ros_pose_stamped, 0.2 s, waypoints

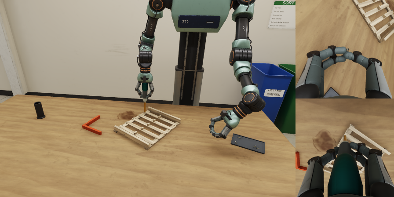R 276 -285 131, 2 -1 -100, -4 100 -1, 21, tips 0 -20 145, 12 20 146, -12 16 146. L 521 75 68, 0 -65 -76, -91 -32 27, 0, tips 0 5 128, 12 -5 129, -12 -4 130. Base. Camera 1306 -138 605, -90 -11 -43, -13 99 1
right_pose: {position: {x: 0.2759, y: -0.2853, z: 0.1308}, orientation: {x: -0.020, y: 1.000, z: -0.006, w: 0.009}}
right_gripper: {position: 0.0207}
right_thumb: {thumb_x: 0.0000, thumb_y: -0.0200, thumb_z: 0.1452}
right_index: {index_x: 0.0115, index_y: 0.0196, index_z: 0.1459}
right_middle: {middle_x: -0.0115, middle_y: 0.0161, middle_z: 0.1458}
left_pose: {position: {x: 0.5212, y: 0.0749, z: 0.0679}, orientation: {x: 0.790, y: -0.507, z: 0.186, w: 0.290}}
left_gripper: {position: 0.0000}
left_thumb: {thumb_x: 0.0000, thumb_y: 0.0053, thumb_z: 0.1281}
left_index: {index_x: 0.0115, index_y: -0.0048, index_z: 0.1295}
left_middle: {middle_x: -0.0115, middle_y: -0.0038, middle_z: 0.1299}
base: {forward: 0.0000, left: 0.0000, turn_left: 0.000}

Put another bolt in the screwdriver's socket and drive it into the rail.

right_pose: {position: {x: 0.2747, y: -0.2856, z: 0.1267}, orientation: {x: -0.020, y: 1.000, z: -0.003, w: 0.007}}
right_gripper: {position: 0.0062}
right_thumb: {thumb_x: 0.0000, thumb_y: 0.0034, thumb_z: 0.1345}
right_index: {index_x: 0.0115, index_y: 0.0021, index_z: 0.1394}
right_middle: {middle_x: -0.0115, middle_y: 0.0001, middle_z: 0.1400}
left_pose: {position: {x: 0.5257, y: 0.0536, z: 0.0714}, orientation: {x: 0.864, y: -0.330, z: 0.138, w: 0.354}}
left_gripper: {position: 0.0001}
left_thumb: {thumb_x: 0.0000, thumb_y: 0.0037, thumb_z: 0.1272}
left_index: {index_x: 0.0115, index_y: -0.0047, index_z: 0.1305}
left_middle: {middle_x: -0.0115, middle_y: -0.0022, middle_z: 0.1291}
base: {forward: 0.0000, left: -0.0001, turn_left: 0.000}
